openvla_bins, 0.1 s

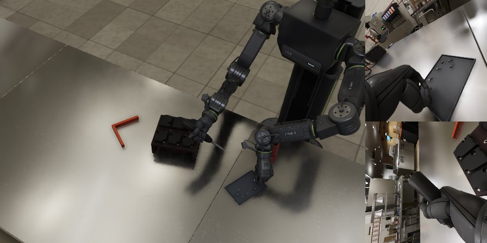R 52 68 1385, -6 58 -81, -75 51 42, 0, tips 30 55 85, 16 30 60, 4 28 60, -7 25 56, -18 25 53. L 304 244 1505, -13 65 75, -16 -76 63, 0, tips 15 -33 90, 16 -44 92, 6 -37 57, -8 -35 51, -17 -33 46. Base. Camera 1326, 0 -65 -76

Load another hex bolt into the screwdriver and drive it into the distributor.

128 128 128 128 128 128 0 128 128 128 128 128 129 128 128 128 128 128 128 128 128 128 124 124 129 132 123 139 0 128 128 128 128 128 128 128 128 128 128 128 128 128 128 128 128 128 128
